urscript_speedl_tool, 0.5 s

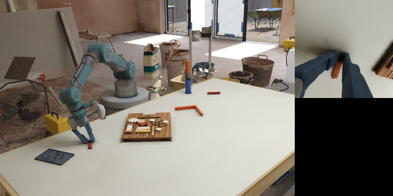R -308 702 1393, 29 96 5, 94 -29 16, 16. Base. Camera 713, -2 34 94, 100 5 0

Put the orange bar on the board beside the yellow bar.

speedl(in_tool([0.000, 0.011, -0.033, -0.07, 0.02, 0.08]), a=5)
rq_move(222)
set_base([0.000, 0.000, 0.000])
